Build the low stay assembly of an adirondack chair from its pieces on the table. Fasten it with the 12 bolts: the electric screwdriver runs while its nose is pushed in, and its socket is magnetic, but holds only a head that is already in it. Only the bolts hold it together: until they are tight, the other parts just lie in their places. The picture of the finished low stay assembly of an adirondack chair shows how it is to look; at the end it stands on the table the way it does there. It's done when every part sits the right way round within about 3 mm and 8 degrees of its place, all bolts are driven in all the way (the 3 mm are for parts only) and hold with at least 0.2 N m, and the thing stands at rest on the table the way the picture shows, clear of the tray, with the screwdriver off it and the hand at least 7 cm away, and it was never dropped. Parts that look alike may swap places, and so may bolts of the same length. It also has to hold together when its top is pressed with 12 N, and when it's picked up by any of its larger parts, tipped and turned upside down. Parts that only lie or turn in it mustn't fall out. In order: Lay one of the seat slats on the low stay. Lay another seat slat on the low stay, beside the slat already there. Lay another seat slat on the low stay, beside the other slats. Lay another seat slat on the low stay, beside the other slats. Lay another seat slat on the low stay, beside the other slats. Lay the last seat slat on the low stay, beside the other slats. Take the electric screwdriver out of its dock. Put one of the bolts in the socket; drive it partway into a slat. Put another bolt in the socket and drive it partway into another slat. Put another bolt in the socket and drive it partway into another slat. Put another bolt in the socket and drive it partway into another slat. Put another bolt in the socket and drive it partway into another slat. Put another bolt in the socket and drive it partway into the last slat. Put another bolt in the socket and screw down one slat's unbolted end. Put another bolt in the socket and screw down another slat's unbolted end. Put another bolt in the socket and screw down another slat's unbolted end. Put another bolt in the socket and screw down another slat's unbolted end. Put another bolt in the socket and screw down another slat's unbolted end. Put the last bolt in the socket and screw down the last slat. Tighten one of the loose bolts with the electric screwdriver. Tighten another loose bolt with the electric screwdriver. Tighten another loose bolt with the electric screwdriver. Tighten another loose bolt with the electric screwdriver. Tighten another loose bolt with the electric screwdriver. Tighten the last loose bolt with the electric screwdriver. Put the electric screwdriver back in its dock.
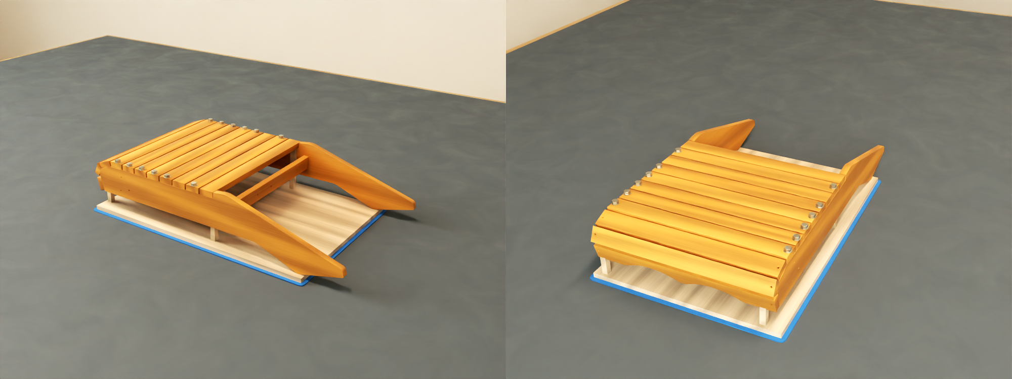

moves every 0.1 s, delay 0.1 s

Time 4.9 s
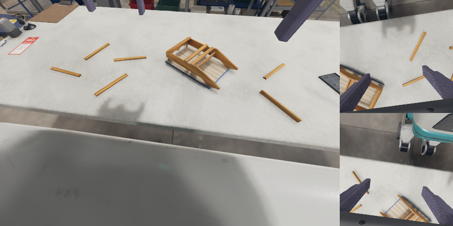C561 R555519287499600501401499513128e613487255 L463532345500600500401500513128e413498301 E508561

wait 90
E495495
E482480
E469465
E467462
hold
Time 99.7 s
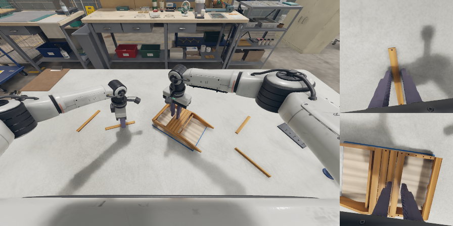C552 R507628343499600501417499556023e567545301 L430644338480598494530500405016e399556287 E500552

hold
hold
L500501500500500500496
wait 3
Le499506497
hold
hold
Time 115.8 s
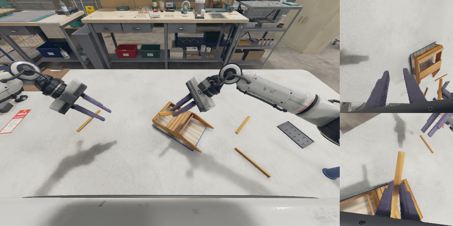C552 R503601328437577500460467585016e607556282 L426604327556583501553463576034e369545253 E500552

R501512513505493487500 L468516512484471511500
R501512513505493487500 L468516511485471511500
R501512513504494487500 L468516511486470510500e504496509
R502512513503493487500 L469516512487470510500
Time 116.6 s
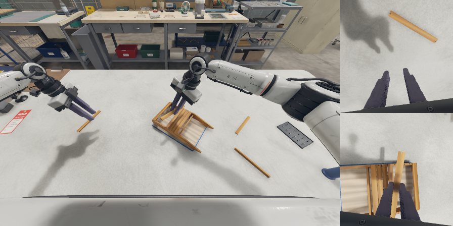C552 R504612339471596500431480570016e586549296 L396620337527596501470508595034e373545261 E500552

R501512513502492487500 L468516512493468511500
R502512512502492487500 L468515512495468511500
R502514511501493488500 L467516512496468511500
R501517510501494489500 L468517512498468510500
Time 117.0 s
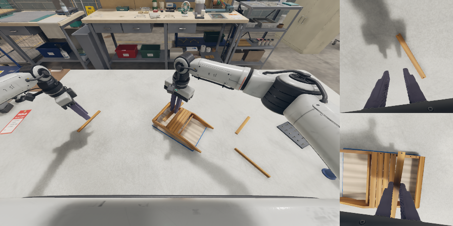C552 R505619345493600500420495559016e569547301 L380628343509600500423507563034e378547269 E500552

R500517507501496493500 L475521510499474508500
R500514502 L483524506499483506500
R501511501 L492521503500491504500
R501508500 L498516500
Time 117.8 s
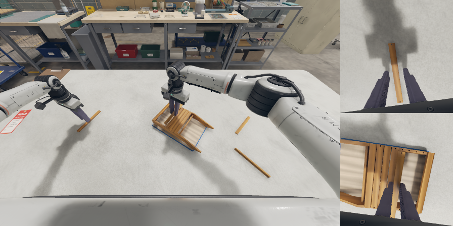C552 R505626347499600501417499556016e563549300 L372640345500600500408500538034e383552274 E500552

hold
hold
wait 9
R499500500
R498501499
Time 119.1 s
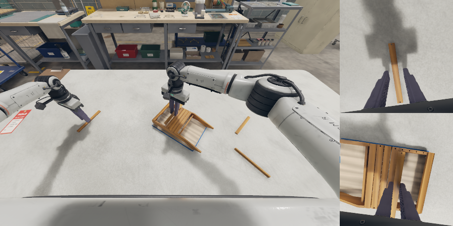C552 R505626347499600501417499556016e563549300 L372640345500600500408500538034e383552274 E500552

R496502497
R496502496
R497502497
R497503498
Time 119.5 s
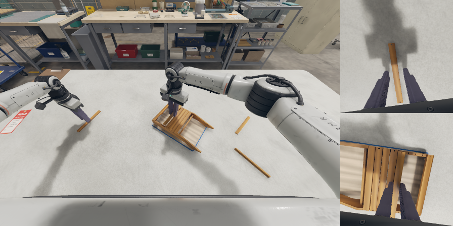C552 R504627346499600501417499556016e562549300 L372640345500600500408500538034e383552274 E500552

R498503499
R499503500
hold
R500501500
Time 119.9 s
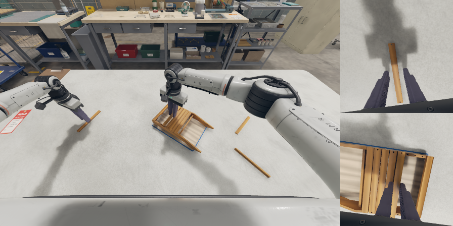C552 R503628345499600501417499556016e562550300 L372640345500600500408500538034e383552274 E500552

R501501500
R501502500
hold
R500501501
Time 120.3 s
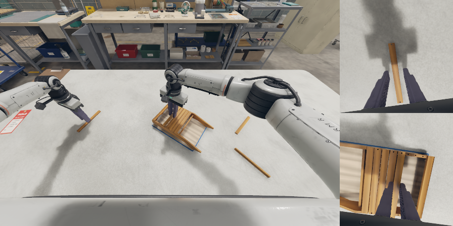C552 R504629345499600501417499556016e562550300 L372640345500600500408500538034e383552274 E500552

R500501501
R500501500
R500502500
hold
R500500500
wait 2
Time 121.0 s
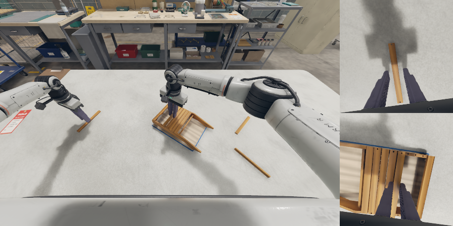C552 R503629346499600501417499556016e561551300 L372640345500600500408500538034e383552274 E500552

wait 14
R500499500
R500499499500499499500
hold
hold
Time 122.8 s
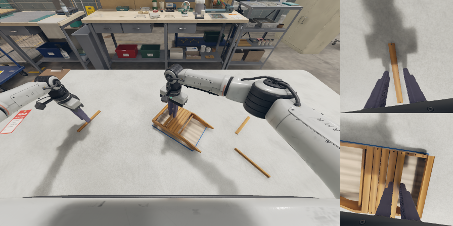C552 R504629346500600501417499556016e561550300 L372640345500600500408500538034e383552274 E500552

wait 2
R500501500
R500502500
hold
R500500500
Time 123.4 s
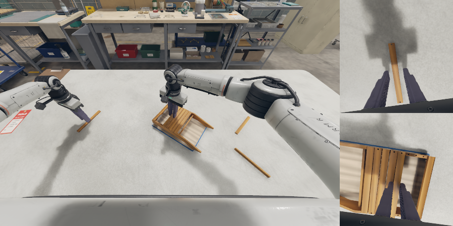C552 R503629345500600501417500556016e561550300 L372640345500600500408500538034e383552274 E500552

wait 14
R500500500500500500514
R501500500500500500507
hold
hold
hold
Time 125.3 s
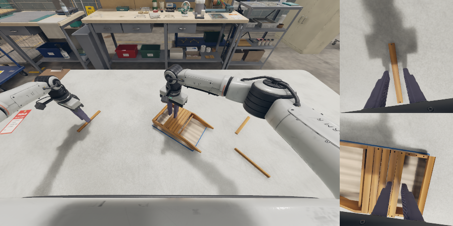C552 R504629345500600501417500556030e562550300 L372640345500600500408500538034e383552274 E500552

hold
hold
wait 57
L500501500500500500492
L501503501
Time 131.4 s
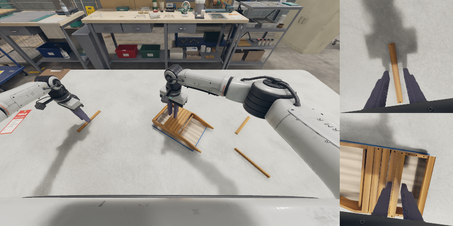C552 R504629345500600501417500556023e561550300 L372640345500600500408500538034e383552274 E500552

L502505502
L503506502
L502507502
L501508503500501500500
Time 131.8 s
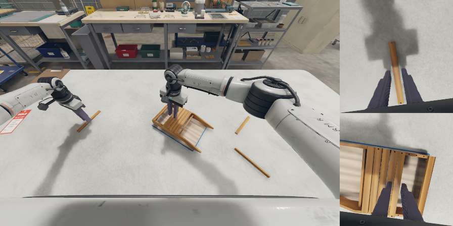C552 R504629345500600501417500556023e561550300 L372642346500600500408500538026e384553275 E500552

L501508503
L501506502
L501505502
L501504501
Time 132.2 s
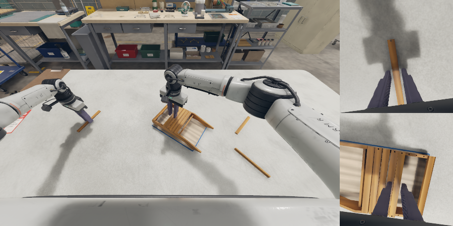C552 R504629345500600501417500556023e561550300 L373645347500600500408500539026e387555277 E500552

L500503500
hold
L500502500
hold
hold
L500501500
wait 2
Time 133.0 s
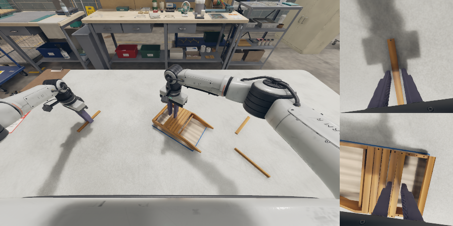C552 R504629345500600501417500556023e561550300 L373646348500600500408500539026e387555277 E500552

hold
hold
L500500500
L500499500500500500486
hold
L500499500
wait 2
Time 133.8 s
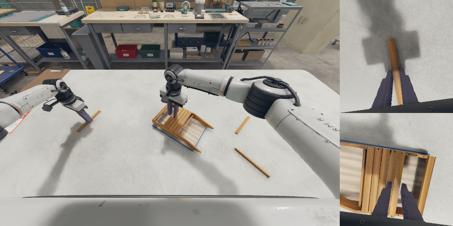C552 R504629345500600501417500556023e561550300 L373646348500600500408500539016e387555277 E500552

hold
L500500500500500500496
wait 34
R500499500 L500499500
R500496500 L500496500
R502491498500502500511 L502490500500502500500
R509483493500506500500 L511480500500509500500
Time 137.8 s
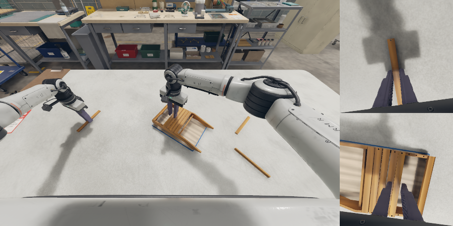C552 R504629345500600501417500556023e562550300 L373645347500600500408500539016e387555277 E500552

R518481488500510501500 L523475500500517500500
R527490484500514501500 L533482499500525500500e493496494
R532500481500517500500 L540491499500531500500
R533504480499518500500 L543494499499533500500
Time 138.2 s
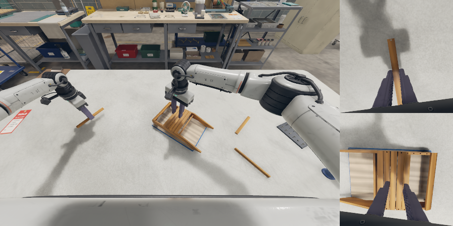C552 R511622341499600502426498567034e574547300 L382636348499600501420499560016e383551274 E500552

R533504479499518500500 L543494500499533499500
R532504479499518500500 L544493500500532499500
R532503480499519499500 L543493500500532500500
R532503480499519499500 L543494500500533500500
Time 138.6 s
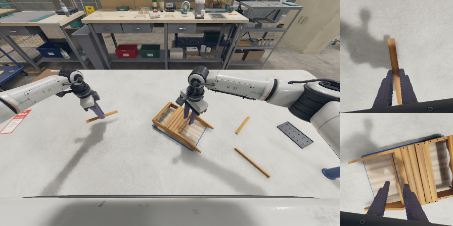C552 R525624332499600502448498585034e591548294 L402633348500600501460499592016e384551276 E500552

R532503480500518500500 L543495500500533499500
R533503480500518500500 L543495500500533499500
R533503479499518500500 L543494500500533500500
R532503479499518500500 L543494500500532500500
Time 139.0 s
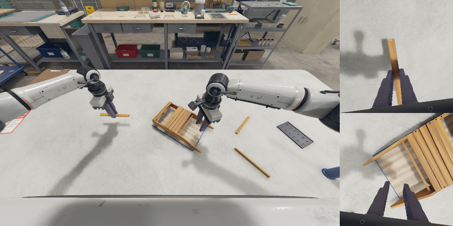C552 R540625323500600502474498597034e605549286 L421631348500600501510499599016e389551280 E500552

R532503480499518500500 L543494500500532500500
R533503481499518500500 L543494500500533499500
R533503480500518500500 L543493500500533499500
R532503480500518500500 L543493499500532500500
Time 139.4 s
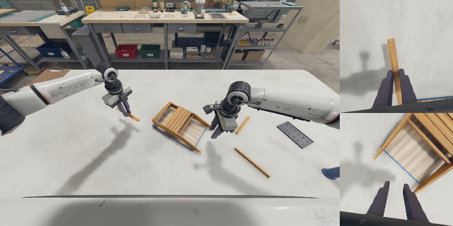C552 R554626314500600501502499600034e618548274 L441628348501600501558499582016e397551287 E500552

R531503480499518499500 L543493499500532500500
R531504480499518499500 L543493500500533500500
R532504480500518500500 L542493500500533500500
R532503480500518500500 L542494499500533500500
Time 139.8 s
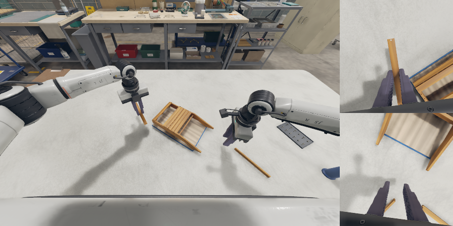C552 R568628305501600501530499595034e628546261 L461625347501600500590499543016e408550293 E500552

R532502480500518500500 L543494499501533499500
R533502479500518500500 L543494499501533499500
R533502480500518500500 L543493499500533500500
R532504480499518500500 L544493499500532500500
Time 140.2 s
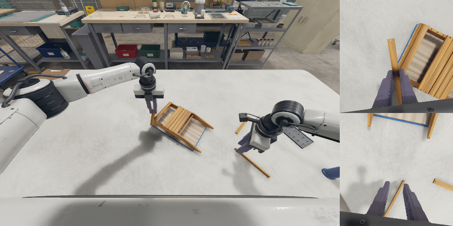C552 R583629297501600501556498583034e635542244 L480622347501600500600499493016e422548298 E500552

R530507481499516500500 L541496500501530500500
R523513485500513500500 L532504501501524500500
R515518491500509500500 L521511501500517499500
R508518496 L510514500500508499500
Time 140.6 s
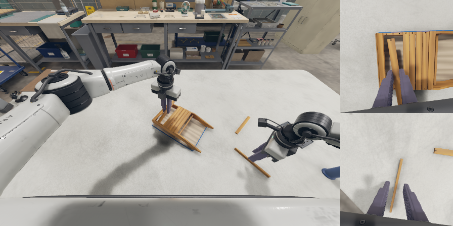C552 R596632289501600501574499567034e637537232 L497621346500600500587500451016e437547301 E500552

R502515499 L503513500
R499509500 L500508500
R500504500 L500504500500500500500
L500502500
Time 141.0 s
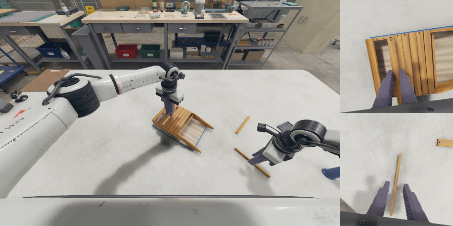C552 R598639288501600500576499565034e637538233 L500627346501600500583499445016e440550300 E500552

hold
hold
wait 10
L500500501
L501501502
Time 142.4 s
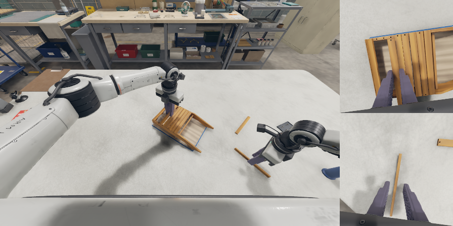C552 R598639288501600501576499565034e637538233 L500627346501600500583499445016e440550300 E500552

L502502504500501500500
L501503504
L501503503
L501503502
